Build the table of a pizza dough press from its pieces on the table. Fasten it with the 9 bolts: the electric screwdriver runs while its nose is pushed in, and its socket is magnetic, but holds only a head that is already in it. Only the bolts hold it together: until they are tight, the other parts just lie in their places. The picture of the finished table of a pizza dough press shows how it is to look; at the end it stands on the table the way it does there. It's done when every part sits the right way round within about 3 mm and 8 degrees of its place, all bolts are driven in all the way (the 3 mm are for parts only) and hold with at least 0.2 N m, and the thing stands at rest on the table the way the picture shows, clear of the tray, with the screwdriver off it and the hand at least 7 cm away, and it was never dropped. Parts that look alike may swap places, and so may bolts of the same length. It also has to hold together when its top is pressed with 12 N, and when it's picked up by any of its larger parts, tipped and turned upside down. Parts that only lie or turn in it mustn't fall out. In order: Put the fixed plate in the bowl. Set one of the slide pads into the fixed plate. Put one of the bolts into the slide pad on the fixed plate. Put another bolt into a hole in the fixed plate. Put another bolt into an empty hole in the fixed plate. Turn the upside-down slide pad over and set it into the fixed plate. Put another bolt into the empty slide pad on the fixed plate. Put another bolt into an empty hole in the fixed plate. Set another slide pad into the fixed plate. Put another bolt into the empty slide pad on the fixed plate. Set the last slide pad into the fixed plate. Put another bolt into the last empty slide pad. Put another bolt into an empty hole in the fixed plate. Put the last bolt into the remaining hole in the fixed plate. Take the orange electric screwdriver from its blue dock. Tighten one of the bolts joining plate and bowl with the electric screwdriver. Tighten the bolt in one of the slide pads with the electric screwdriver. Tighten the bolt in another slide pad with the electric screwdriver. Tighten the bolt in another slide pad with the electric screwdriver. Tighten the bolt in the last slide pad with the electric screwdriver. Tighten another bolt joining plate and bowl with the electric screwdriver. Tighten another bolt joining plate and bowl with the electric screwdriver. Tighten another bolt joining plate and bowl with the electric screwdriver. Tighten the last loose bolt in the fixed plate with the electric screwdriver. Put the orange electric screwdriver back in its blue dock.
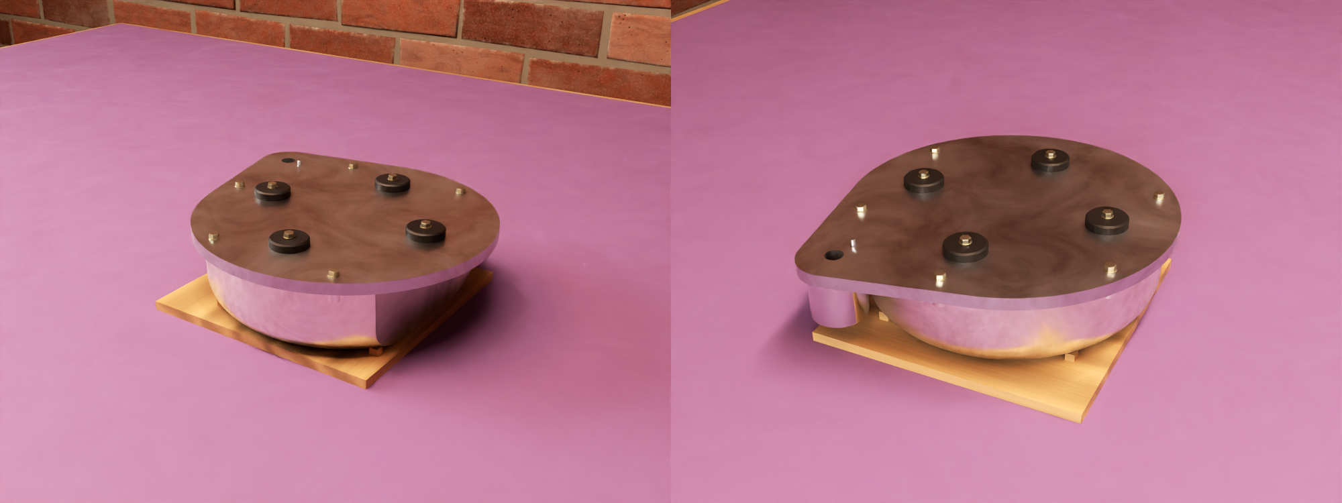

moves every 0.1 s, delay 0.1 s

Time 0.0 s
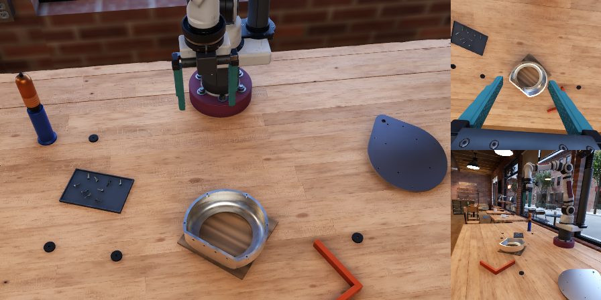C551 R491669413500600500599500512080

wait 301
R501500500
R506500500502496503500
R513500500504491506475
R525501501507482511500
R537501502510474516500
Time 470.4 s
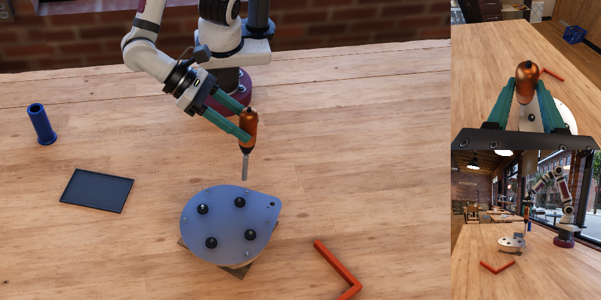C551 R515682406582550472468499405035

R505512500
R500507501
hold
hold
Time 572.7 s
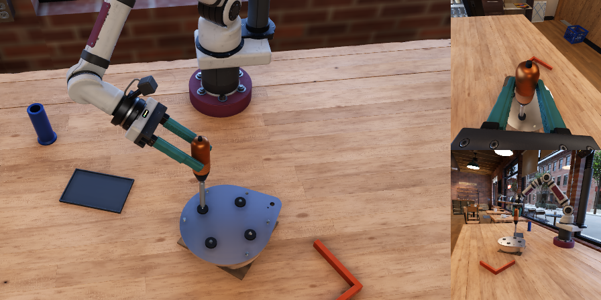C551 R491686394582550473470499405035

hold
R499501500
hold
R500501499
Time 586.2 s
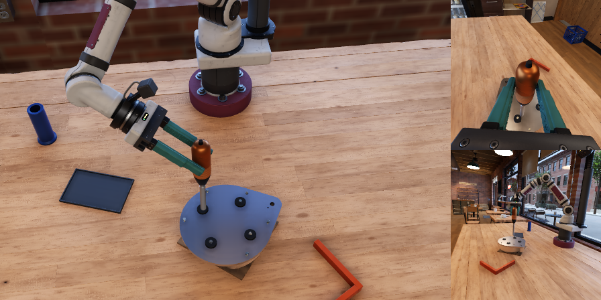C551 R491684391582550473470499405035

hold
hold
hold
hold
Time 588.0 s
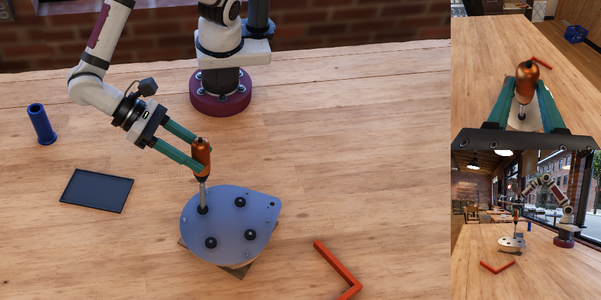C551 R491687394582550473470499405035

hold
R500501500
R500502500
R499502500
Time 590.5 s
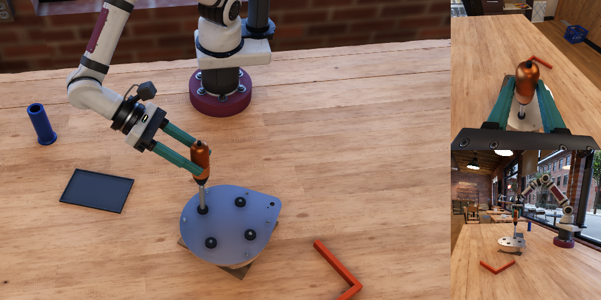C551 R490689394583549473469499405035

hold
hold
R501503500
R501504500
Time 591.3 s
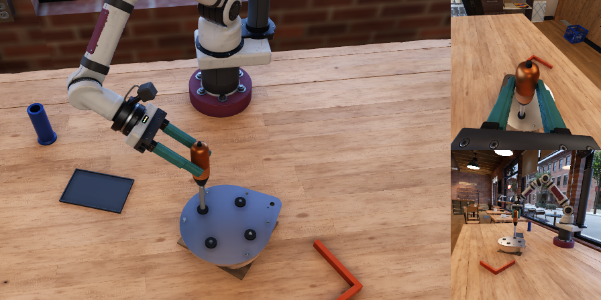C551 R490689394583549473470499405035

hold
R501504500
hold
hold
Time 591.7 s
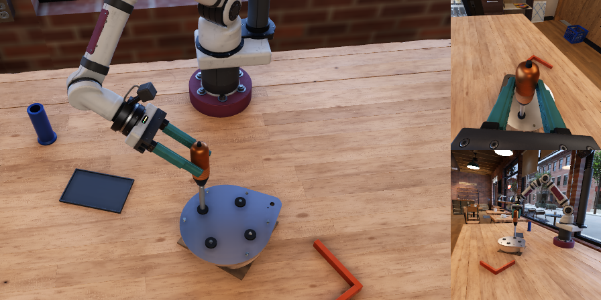C551 R490689393583549473469500405035

R500503500
hold
hold
R501504500
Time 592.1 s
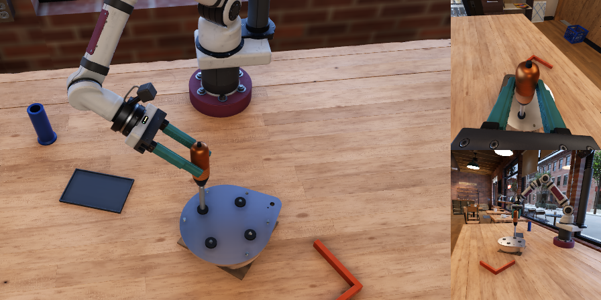C551 R490689393583549473470500405035

hold
hold
hold
hold
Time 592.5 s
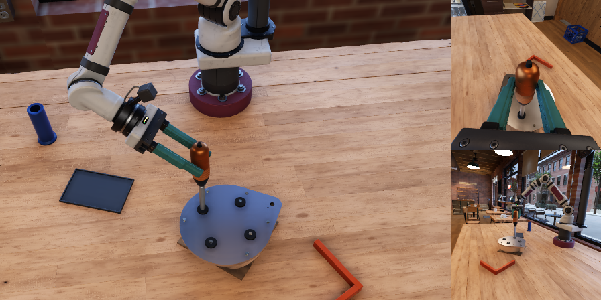C551 R490689393583549473469500405035

hold
hold
R500504500
hold
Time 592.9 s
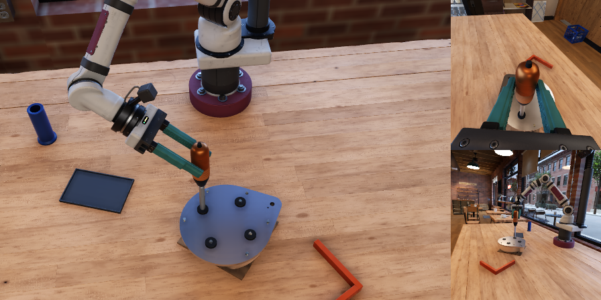C551 R490690393583549473469500405035

hold
hold
hold
hold
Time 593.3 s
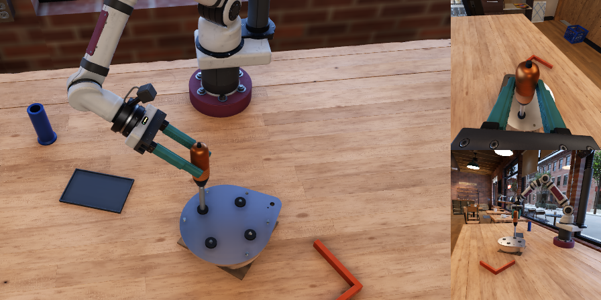C551 R490690393583549473469500405035

hold
hold
hold
R501504500
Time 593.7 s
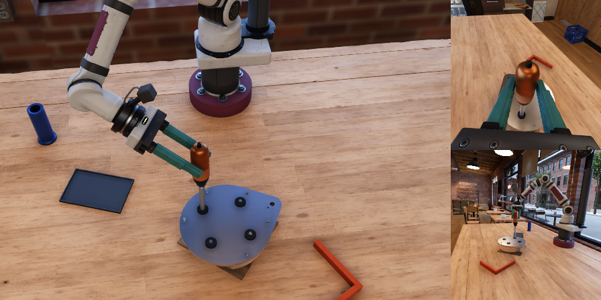C551 R490690393583549473469500405035

hold
hold
hold
hold
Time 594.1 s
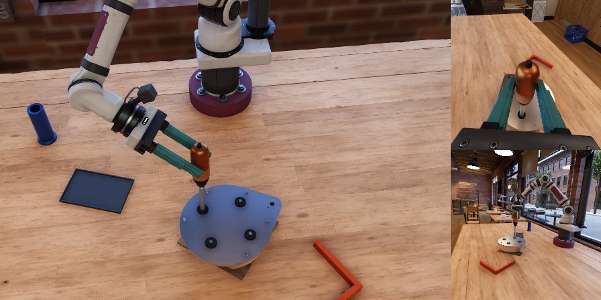C551 R490690393583549473469500405035

hold
hold
hold
hold
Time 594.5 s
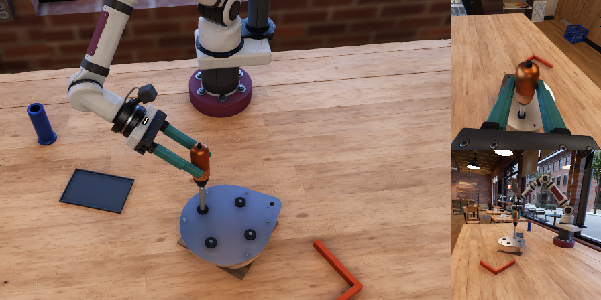C551 R490690393583549473469500405035

hold
R500504500
hold
R500503500
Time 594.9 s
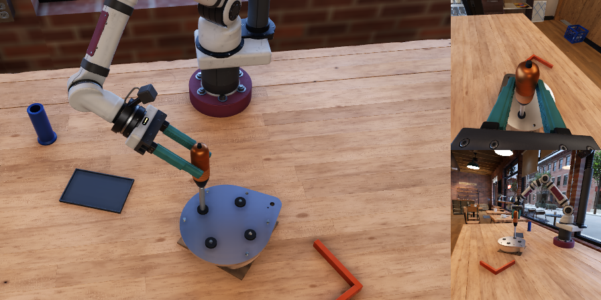C551 R490690394583549474470500404035

hold
hold
hold
hold
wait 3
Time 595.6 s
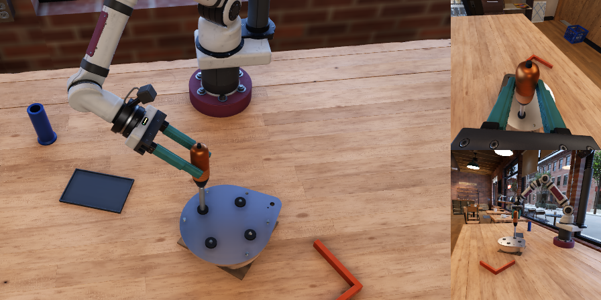C551 R490690393583549473469500405035

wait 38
R501502500
R500498500
R501493502
R502489506
R503486511
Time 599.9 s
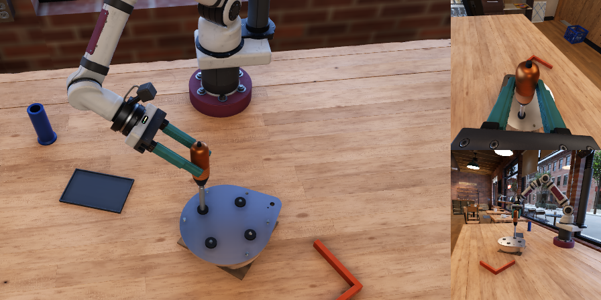C551 R491688394582550473469499405035

R505489517
R506495518
R505499514
R502501509
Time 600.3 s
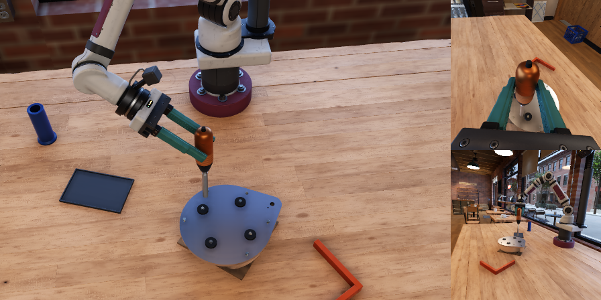C551 R493685400582550473469499405035

R501501504
hold
hold
hold
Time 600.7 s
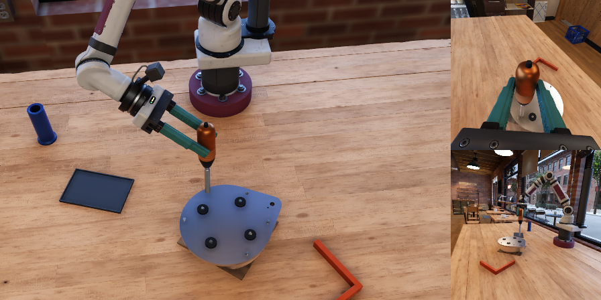C551 R493686402582550473470499405035

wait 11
R500500501
R499502504
R499504507
R499504507
R500502505
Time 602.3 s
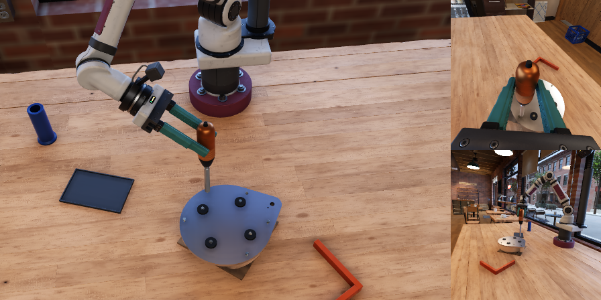C551 R493687404582550473469499405035

R500501503
R500501501
R500501500
R500501500
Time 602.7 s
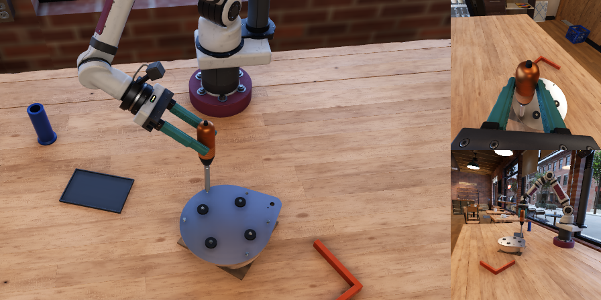C551 R493688405582550473470499405035

R500501500
R499501500
R499501500
R499502500
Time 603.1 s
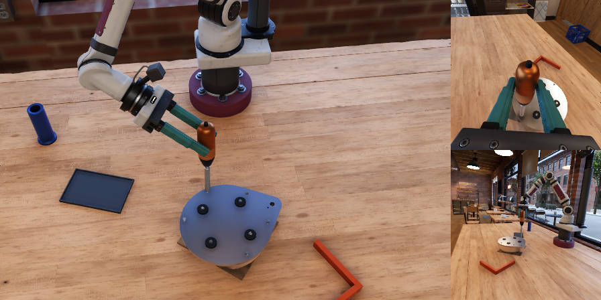C551 R493688405582550473470499405035

hold
R500502500
hold
hold
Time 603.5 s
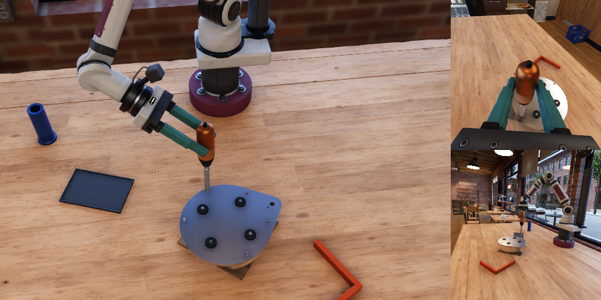C551 R493689405583550473469499405035

hold
hold
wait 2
R500503500
R500504500
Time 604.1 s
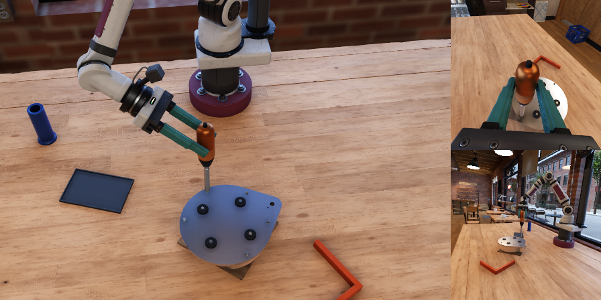C551 R493689405583550473470499405035

R500504500
R501504500
hold
hold
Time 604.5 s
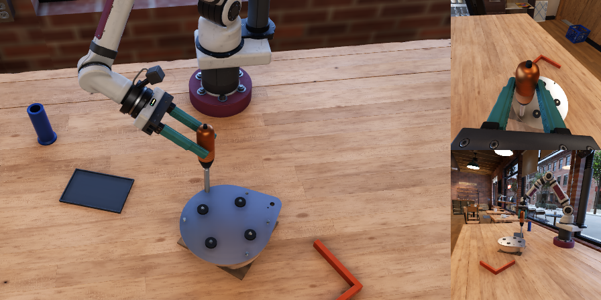C551 R493690405582550473469499405035

R500502500
hold
R500503500
hold
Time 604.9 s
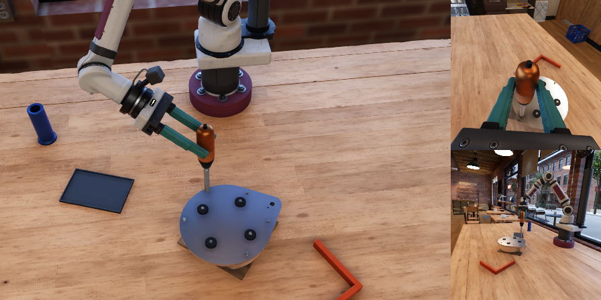C551 R493690405583550473469499405035

hold
hold
R501503500
hold
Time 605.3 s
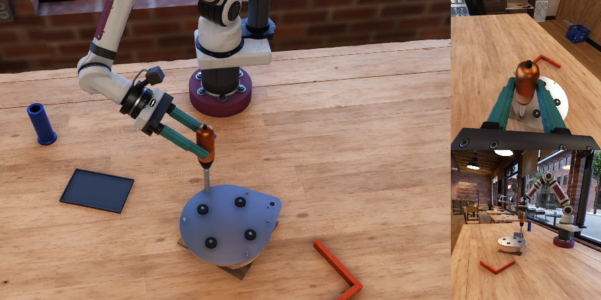C551 R492690405583550473469499405035

hold
R500503500
hold
hold
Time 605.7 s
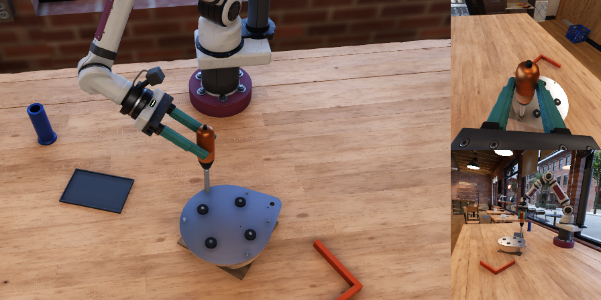C551 R492690405583550473469499405035

R501503500
hold
hold
hold
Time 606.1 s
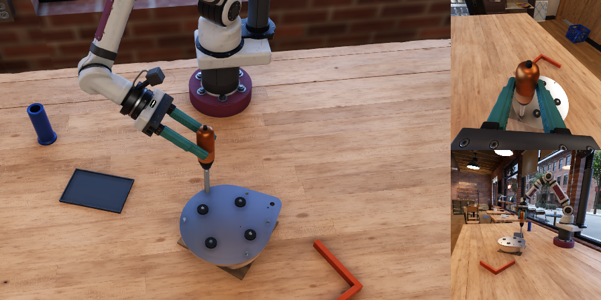C551 R493691405583550473469499405035

R501503500
hold
R500503500
hold
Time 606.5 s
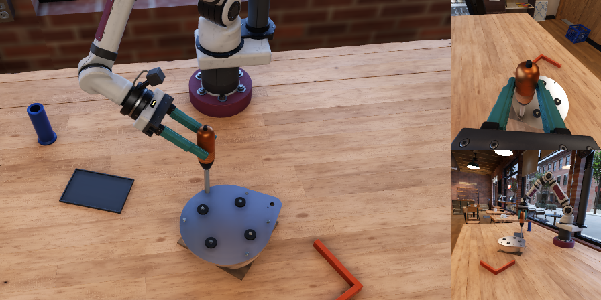C551 R493691405583550473469499405035

R501503500
R501503500
hold
hold
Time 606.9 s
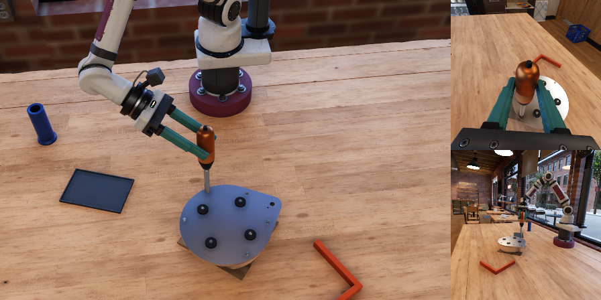C551 R493691405583550473469499405035

R501504500
hold
hold
R501503500
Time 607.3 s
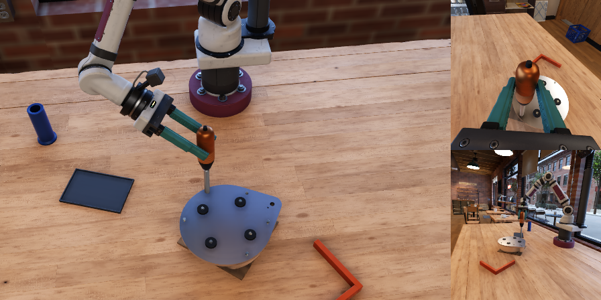C551 R493691405583550473469499405035

hold
hold
hold
R500503500
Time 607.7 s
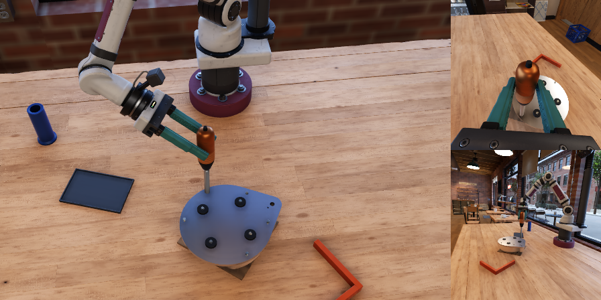C551 R493691405582550473469499405035

hold
hold
R501504500
hold
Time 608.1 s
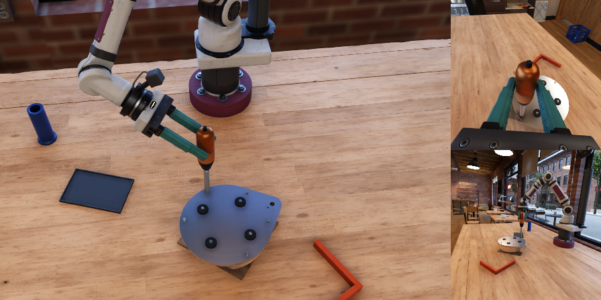C551 R492691405583550473469500405035

hold
R501503500
hold
hold
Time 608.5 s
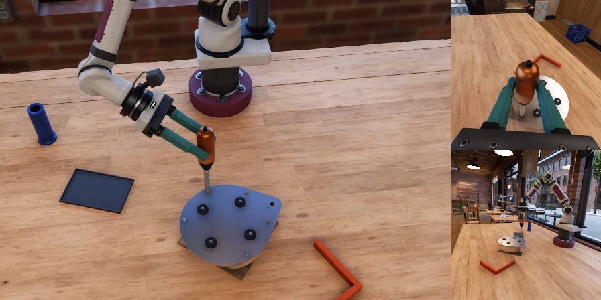C551 R493691405583550473469500405035

hold
hold
hold
R500503500
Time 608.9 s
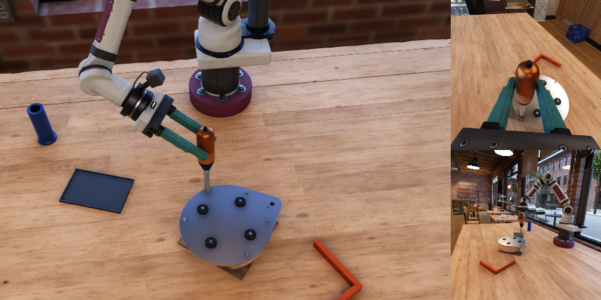C551 R493691405583550473469500405035

hold
R501503500
hold
hold
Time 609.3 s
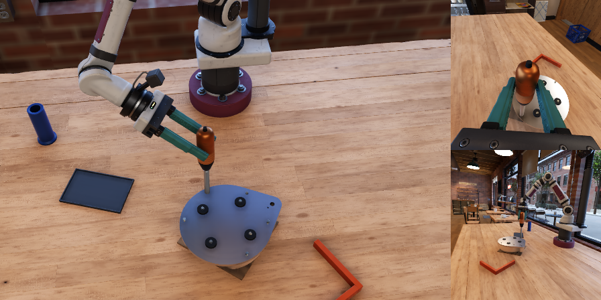C551 R493691405583550473469499405035

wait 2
R500500500
R500497500
R500492500
R500488498
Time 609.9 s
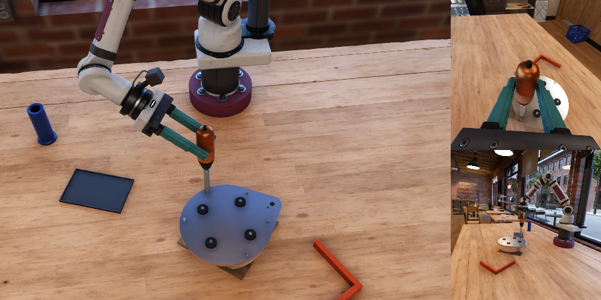C551 R493690405583550473470499405035

R496485491
R491486484
R487491477
R485495473
